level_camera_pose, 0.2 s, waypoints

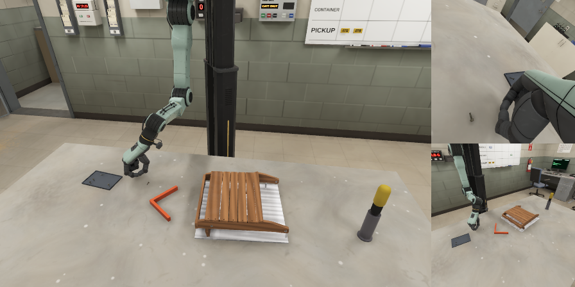R -360 751 940, 5 100 -2, -94 4 -35, 0, tips 22 47 128, 26 62 130, 8 53 78, -14 51 69. Base. Camera 768, -1 53 85, 100 1 0
R410688485505600498406504465000t500500500i500500500m500500500r500500500 B500500500

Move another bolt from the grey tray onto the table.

R416688486503600499400503491000t501502499i500498499r500499501
